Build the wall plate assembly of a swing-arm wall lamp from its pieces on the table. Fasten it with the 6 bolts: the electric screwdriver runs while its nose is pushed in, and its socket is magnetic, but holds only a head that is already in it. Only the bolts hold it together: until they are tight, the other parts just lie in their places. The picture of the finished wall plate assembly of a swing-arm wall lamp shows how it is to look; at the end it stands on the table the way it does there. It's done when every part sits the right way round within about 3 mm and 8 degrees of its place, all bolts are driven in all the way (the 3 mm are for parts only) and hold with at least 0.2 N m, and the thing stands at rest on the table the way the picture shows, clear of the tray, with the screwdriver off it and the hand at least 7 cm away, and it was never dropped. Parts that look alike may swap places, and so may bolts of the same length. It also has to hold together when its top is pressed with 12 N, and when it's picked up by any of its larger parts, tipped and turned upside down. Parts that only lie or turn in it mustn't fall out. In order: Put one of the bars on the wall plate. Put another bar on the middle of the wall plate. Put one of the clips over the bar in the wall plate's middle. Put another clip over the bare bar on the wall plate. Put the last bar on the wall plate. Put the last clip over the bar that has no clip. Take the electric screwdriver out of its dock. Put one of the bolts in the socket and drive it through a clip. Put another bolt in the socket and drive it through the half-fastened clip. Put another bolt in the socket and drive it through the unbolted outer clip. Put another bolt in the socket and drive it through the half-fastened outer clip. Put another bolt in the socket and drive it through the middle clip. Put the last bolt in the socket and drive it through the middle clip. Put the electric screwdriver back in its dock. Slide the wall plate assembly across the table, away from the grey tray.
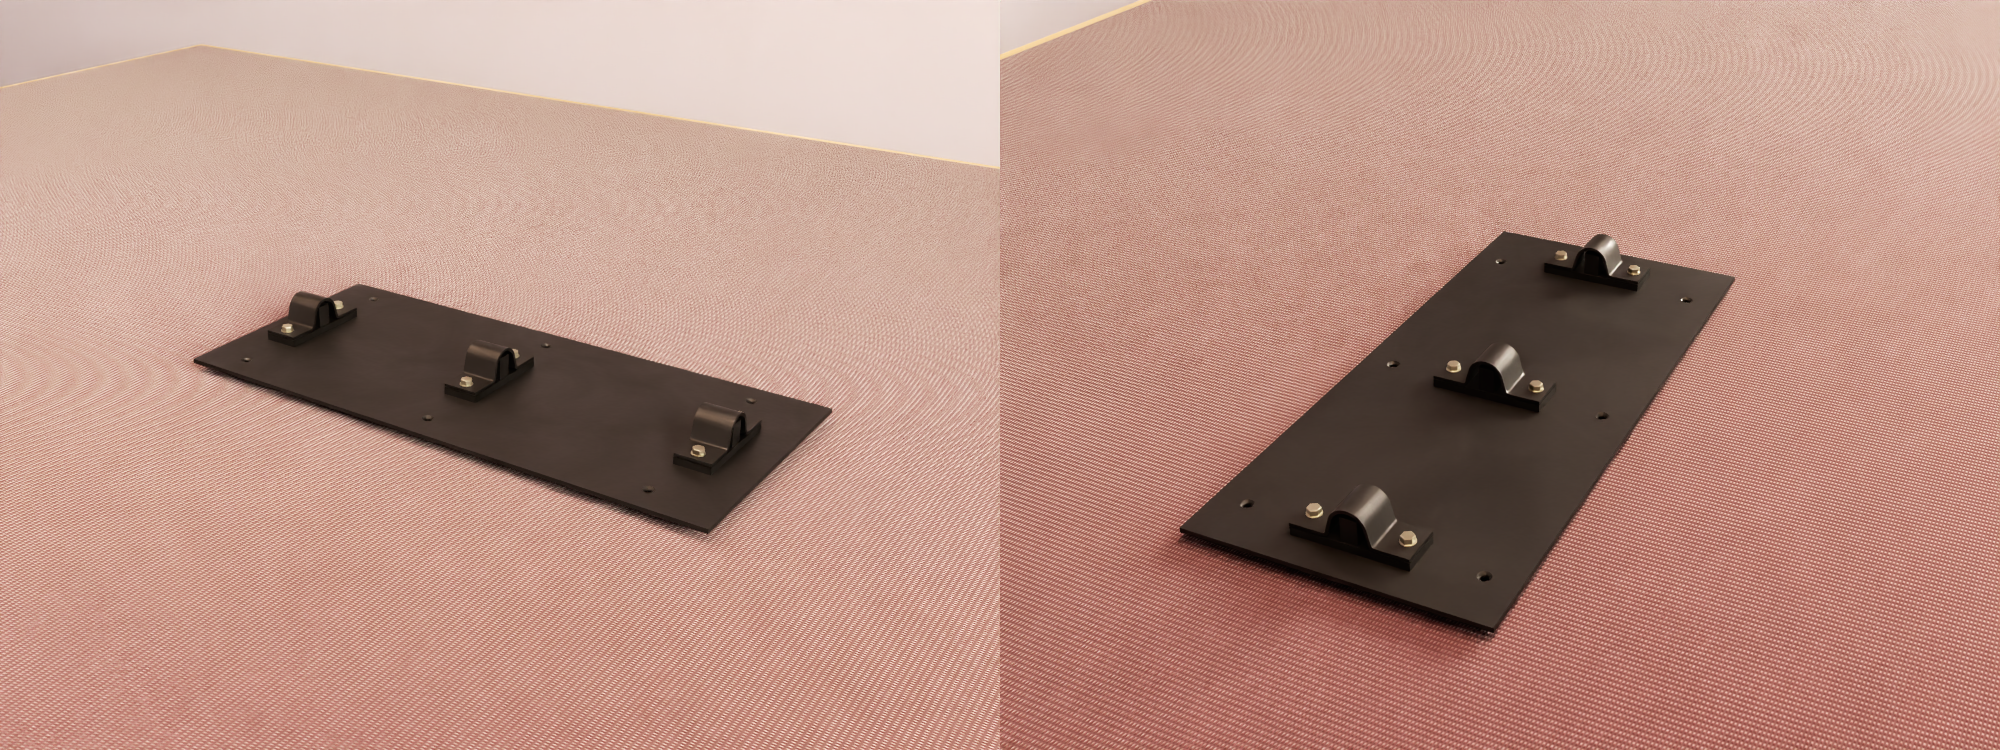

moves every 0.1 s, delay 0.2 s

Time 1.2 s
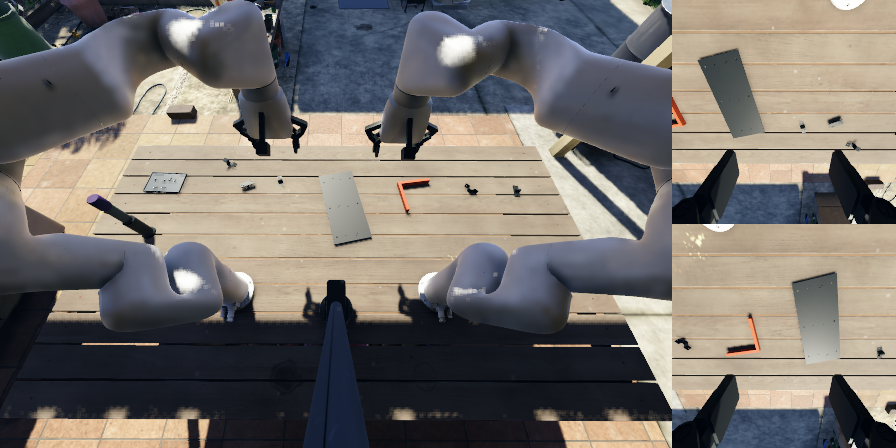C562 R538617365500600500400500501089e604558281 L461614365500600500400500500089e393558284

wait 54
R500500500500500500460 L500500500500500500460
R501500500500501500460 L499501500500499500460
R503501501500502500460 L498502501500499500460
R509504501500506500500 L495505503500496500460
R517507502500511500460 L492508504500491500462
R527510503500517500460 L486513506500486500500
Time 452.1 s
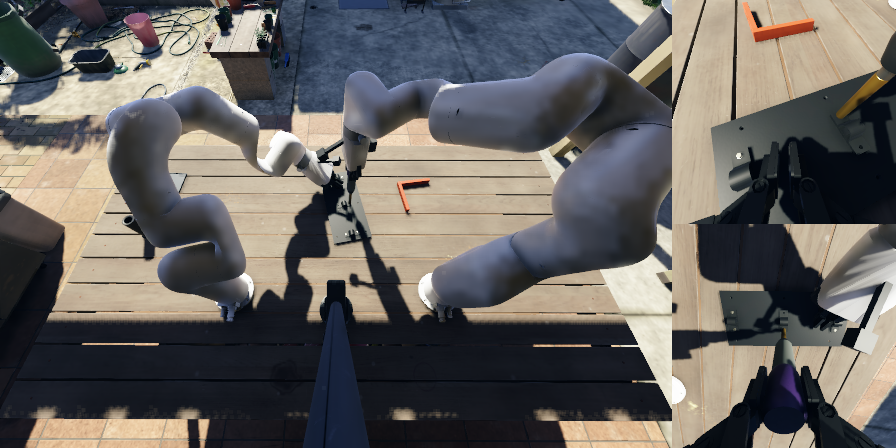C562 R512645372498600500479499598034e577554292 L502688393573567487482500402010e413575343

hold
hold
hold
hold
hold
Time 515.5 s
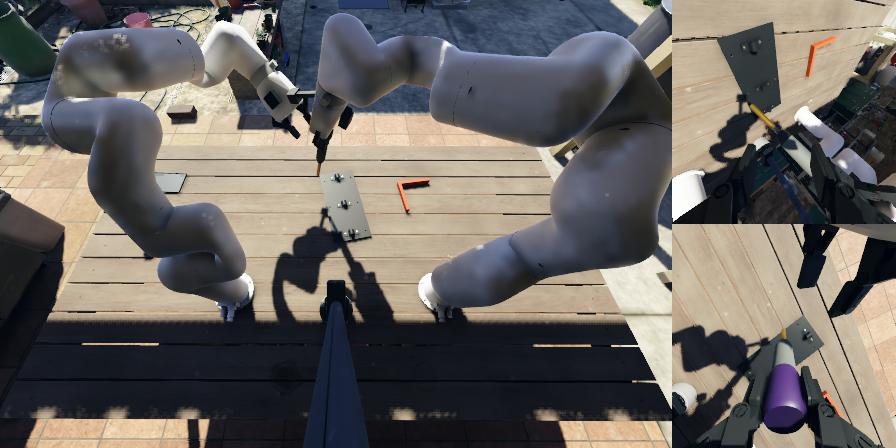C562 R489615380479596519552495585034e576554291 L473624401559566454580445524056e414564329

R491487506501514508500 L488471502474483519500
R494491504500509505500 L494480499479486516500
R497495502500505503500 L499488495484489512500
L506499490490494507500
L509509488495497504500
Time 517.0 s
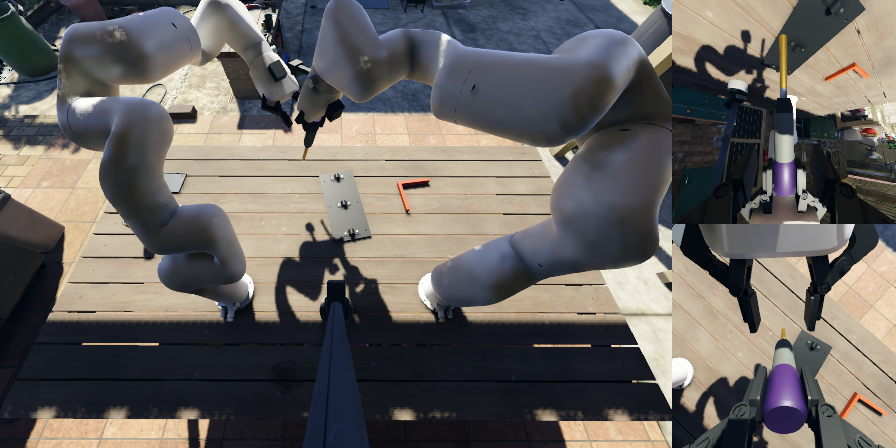C562 R484609383472592527575503567034e576554291 L472614396553562442572502569056e416566331

hold
hold
hold
hold
hold
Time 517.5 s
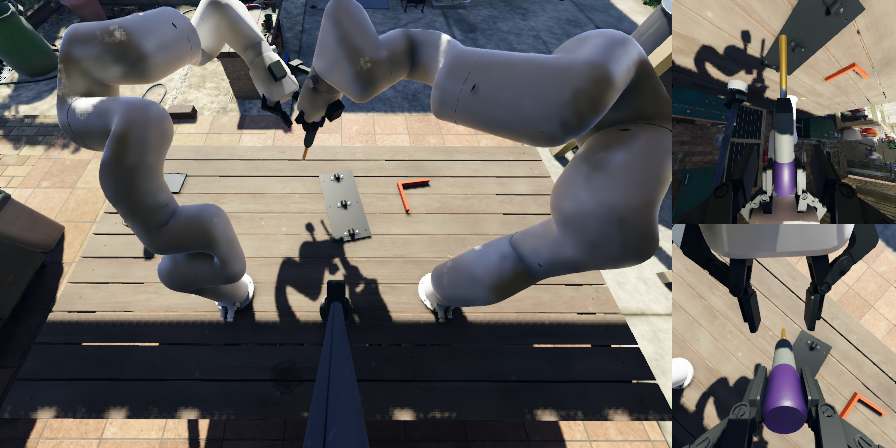C562 R484609383472592527575503567034e576554291 L472614396553562442572502569056e416566331

hold
hold
hold
hold
hold
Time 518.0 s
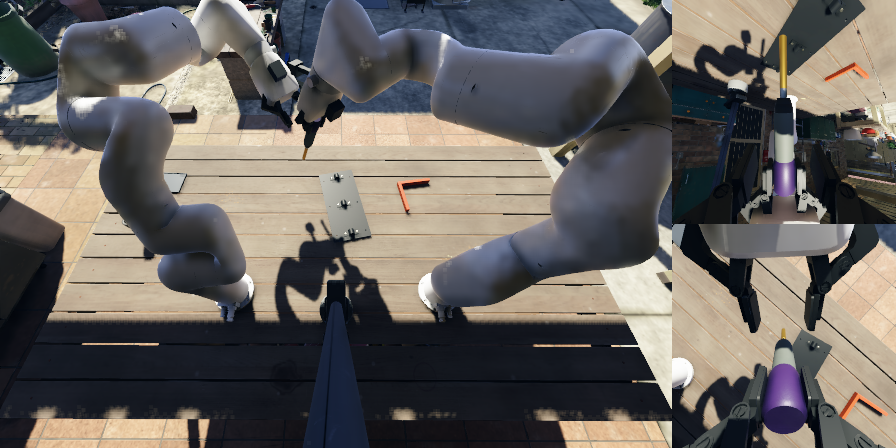C562 R484609383472592527575503567034e576554291 L472614396553562442572502569056e416566331

hold
hold
hold
hold
hold
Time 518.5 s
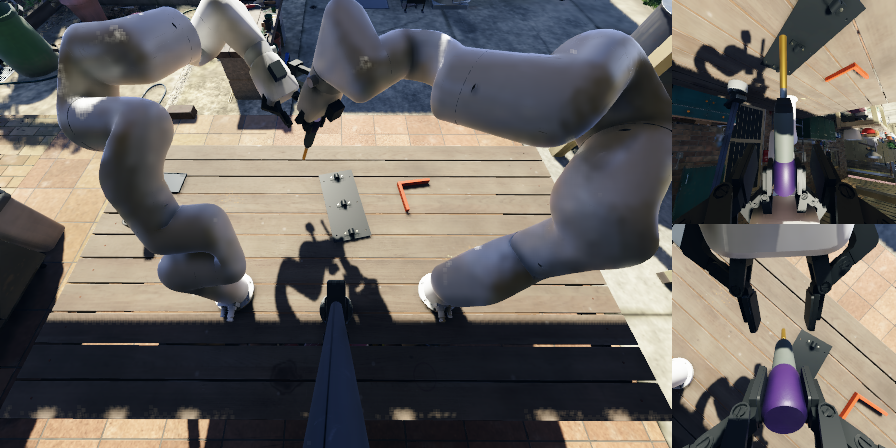C562 R484609383472592527575503567034e576554291 L472614396553562442572502569056e416566331

hold
hold
hold
hold
hold
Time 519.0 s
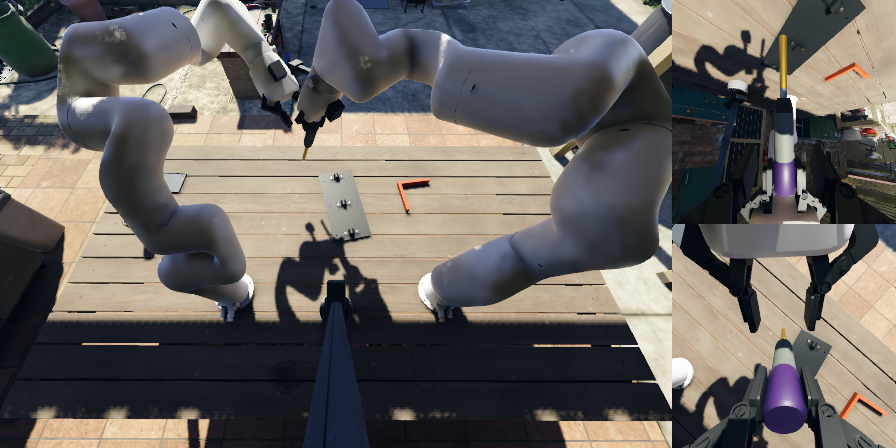C562 R484609383472592527575503567034e576554291 L472614396553562442572502569056e416566331

hold
hold
hold
hold
hold
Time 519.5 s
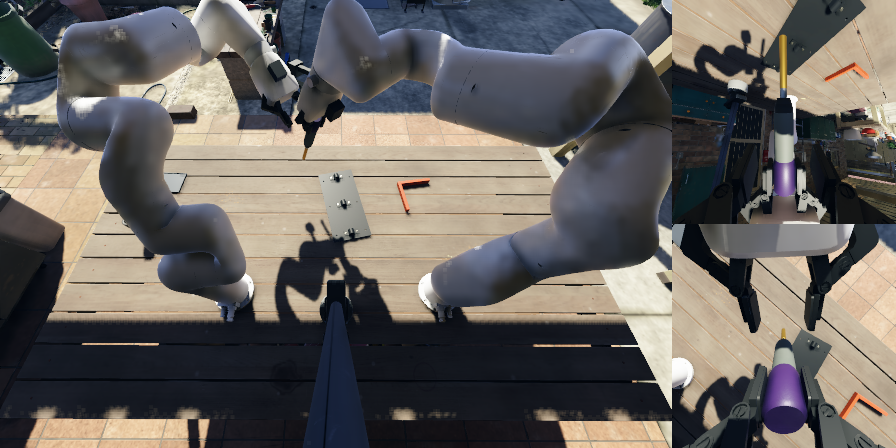C562 R484609383472592527575503567034e576554291 L472614396553562442572502569056e416566331

hold
hold
hold
hold
hold
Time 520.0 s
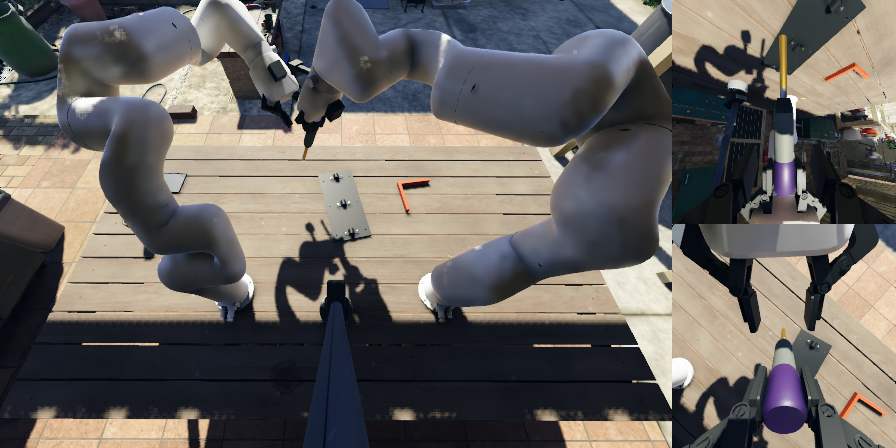C562 R484609383472592527575503567034e576554291 L472614396553562442572502569056e416566331

hold
hold
hold
hold
hold
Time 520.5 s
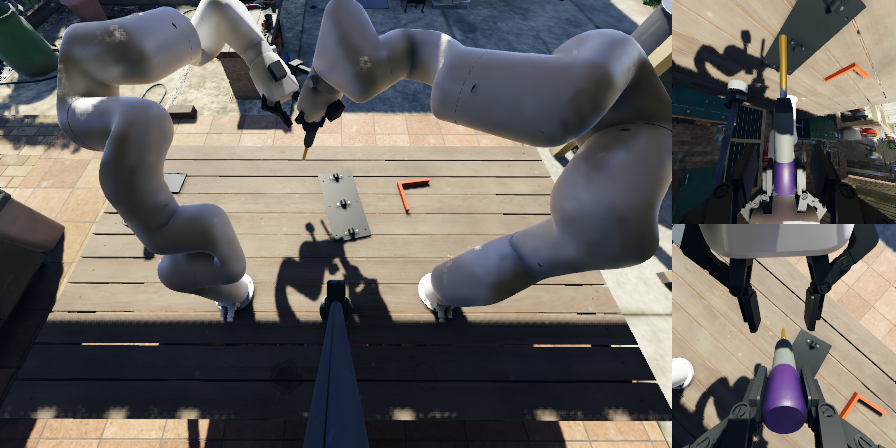C562 R484609383472592527575503567034e576554291 L472614396553562442572502569056e416566331

hold
hold
hold
hold
hold
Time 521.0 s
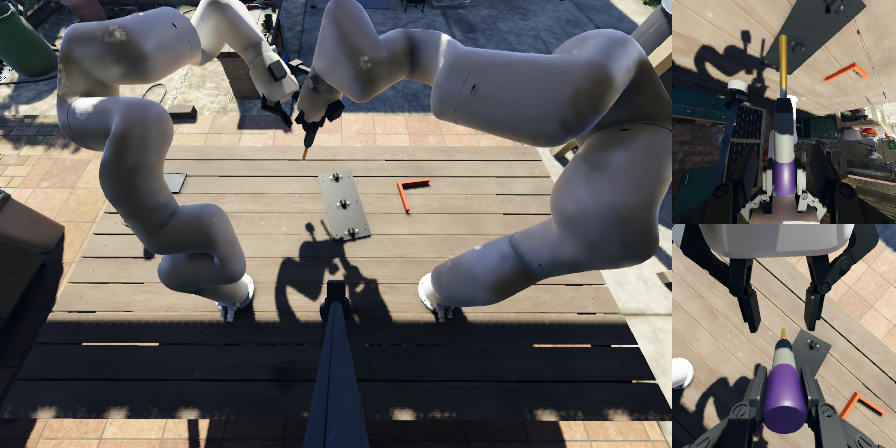C562 R484609383472592527575503567034e576554291 L472614396553562442572502569056e416566331

hold
hold
hold
hold
L501501500
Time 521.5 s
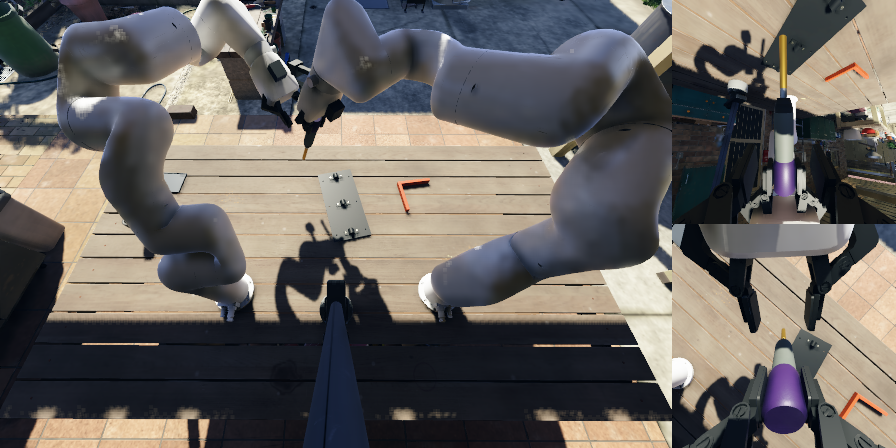C562 R484609383472592527575503567034e576554291 L472614396553562442572502569056e416566331

L502502499
L504505496499500499500
L507508492498500499500
L509511489498500499500
L510512488498500499500
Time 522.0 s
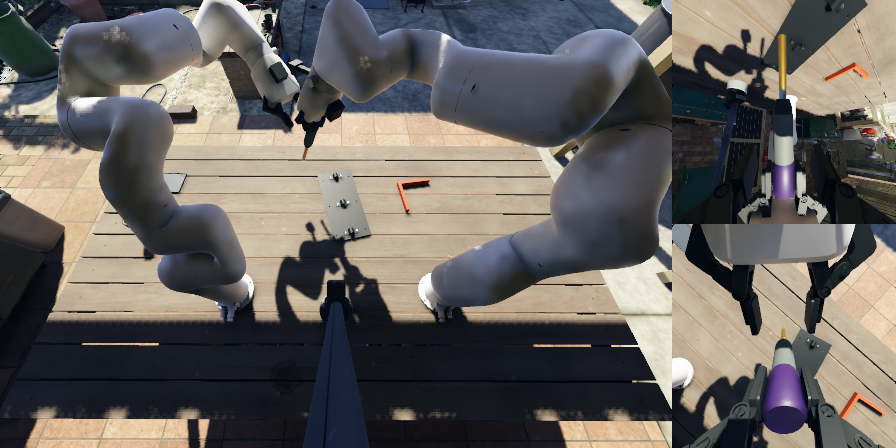C562 R484609383472592527574503567034e576554291 L473615394554561442572502569056e416565330

L510511489
L510511489
L509509490
L507509491
L506506493500500500460
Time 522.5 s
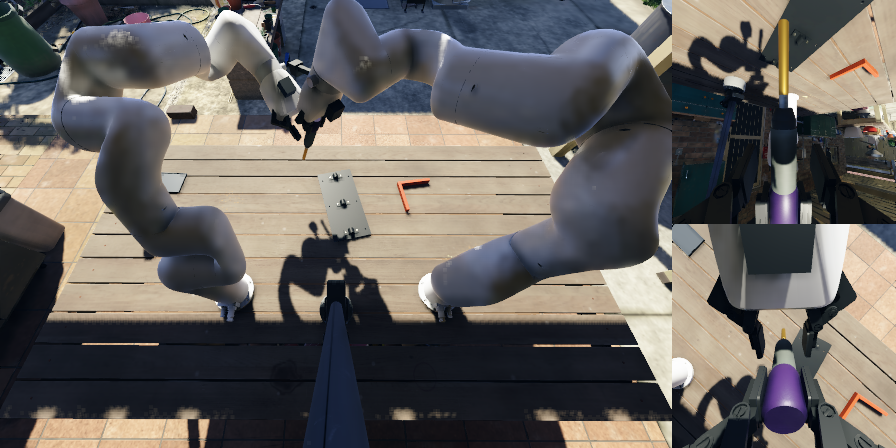C562 R484609383472592527574503567034e576554291 L479621388554559440572503569056e417563327

L504504496500500500460
L501502499500499500460
L501500499500500500460
L500500500500500500462
hold
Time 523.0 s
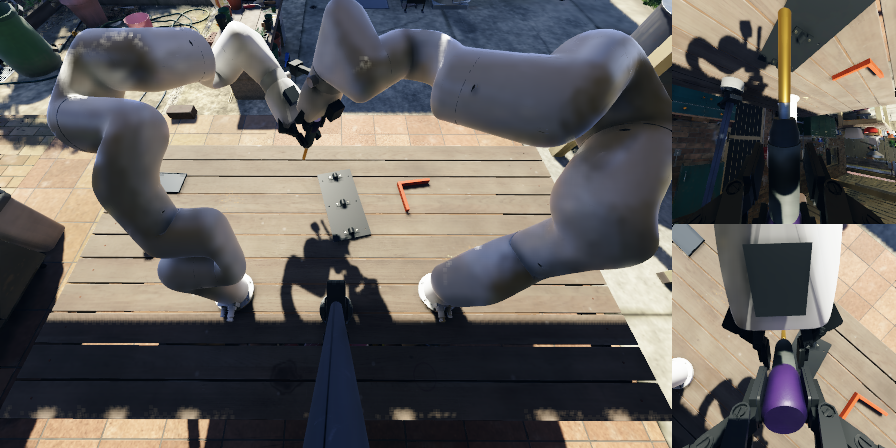C562 R484609383472592527574504567034e576554291 L481624386555559440572503569029e418562325

R500499500
hold
hold
hold
hold
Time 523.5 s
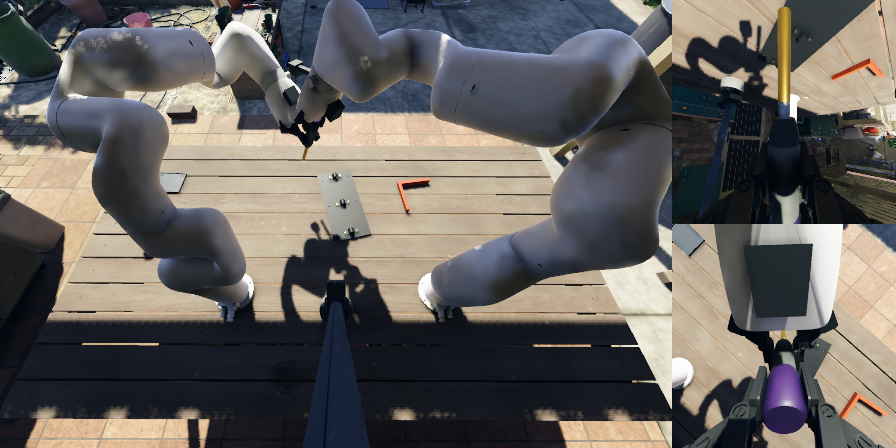C562 R484609383472592527574503567034e576554291 L481624386555559440572503569029e418562325

hold
R500500500500501500517
hold
hold
hold
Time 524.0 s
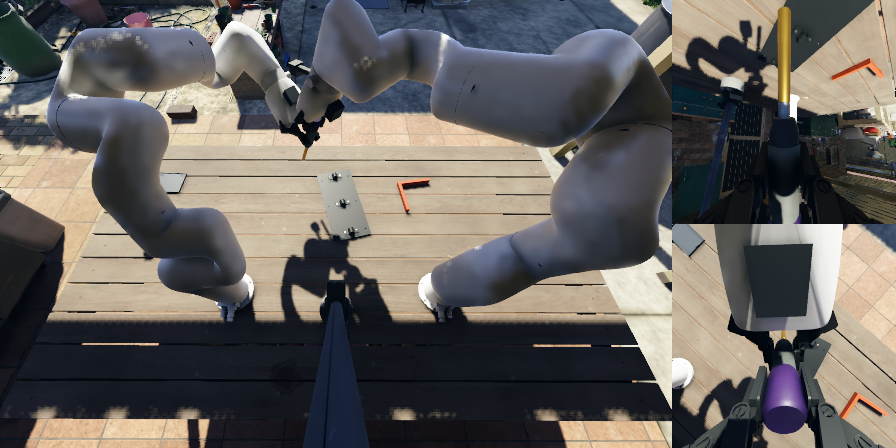C562 R484608383472592527575503566037e576554291 L481624386554559440572503569029e418562326

hold
hold
hold
hold
hold
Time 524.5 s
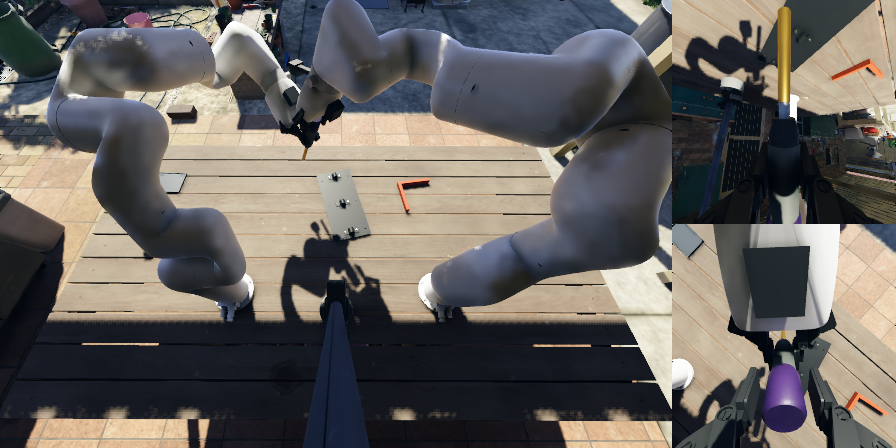C562 R484609383472592527575503566052e576554291 L481624386555559440572503569029e418562325

hold
hold
hold
hold
hold
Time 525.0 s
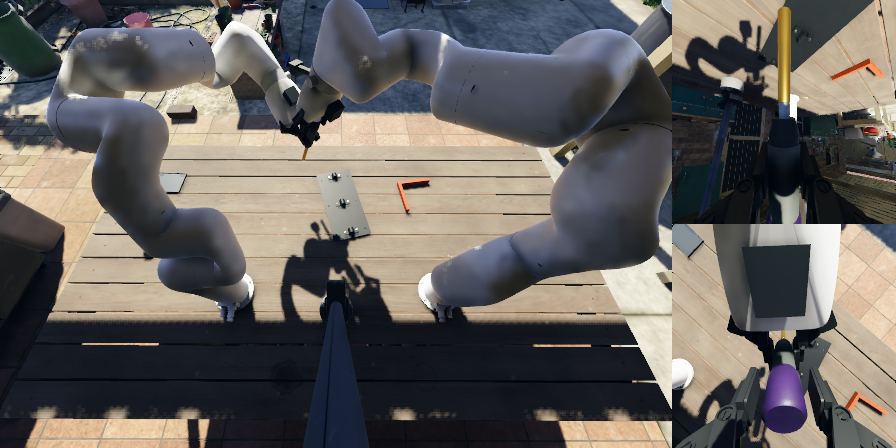C562 R484609383472592527575503566052e576554291 L481624386555559440572503569029e418562325

hold
hold
hold
hold
hold
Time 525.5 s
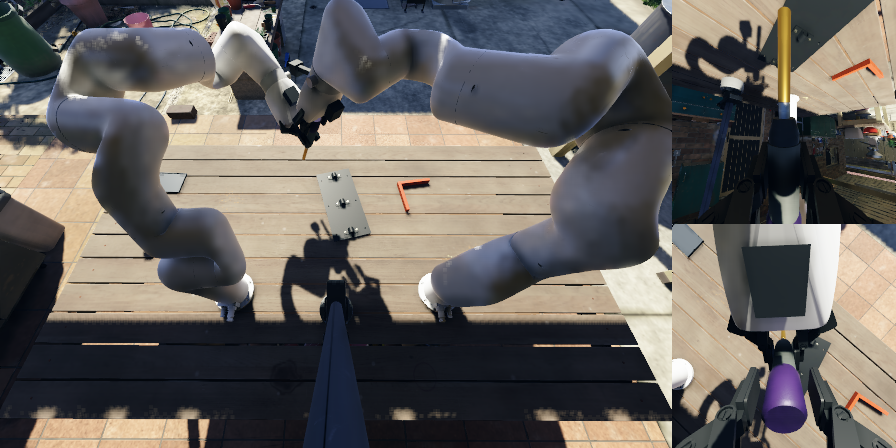C562 R484609383472592527575503566052e576554291 L481624386555559440572503569029e418562325

hold
hold
hold
hold
hold
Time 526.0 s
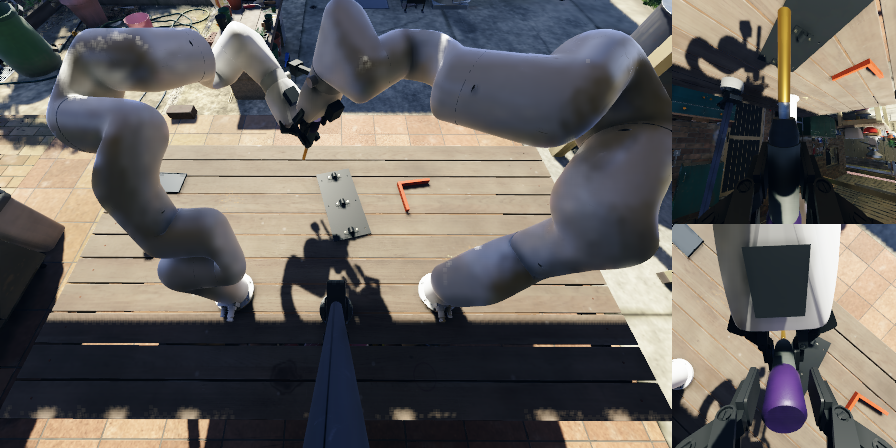C562 R484609383472592527575503566052e576554291 L481624386555559440572503569029e418562325

hold
hold
hold
hold
hold
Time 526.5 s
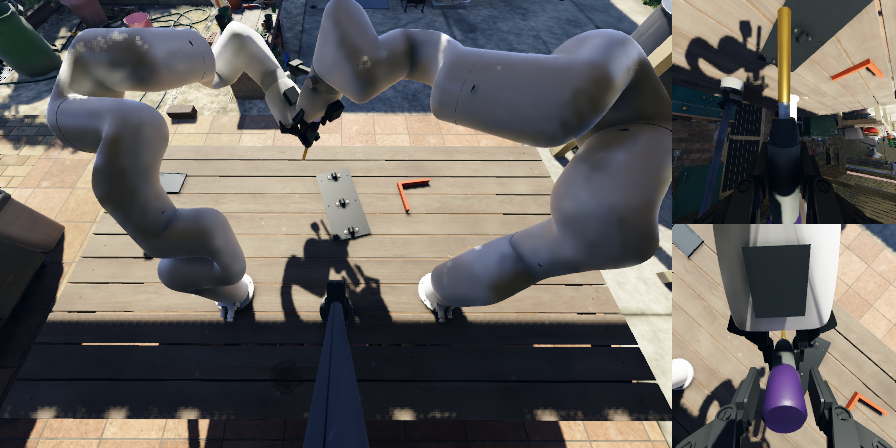C562 R484609383472592527575503566052e576554291 L481624386555559440572503569029e418562325

hold
hold
hold
hold
hold
